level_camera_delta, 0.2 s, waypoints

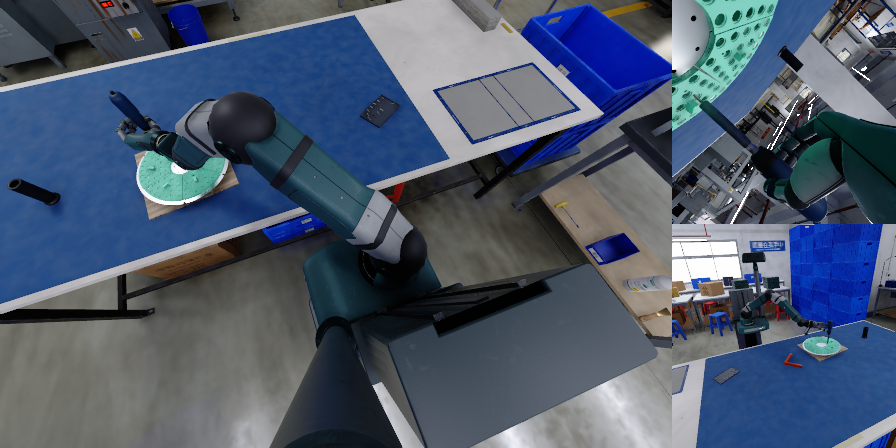R -570 501 513, -43 4 90, -90 1 -43, 24, tips 16 28 124, 21 67 125, 4 67 125. Base. Camera 676, 0 93 36, 100 0 0

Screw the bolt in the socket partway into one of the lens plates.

R500499500499500500486t501525491i500482495m500491496 B500500500
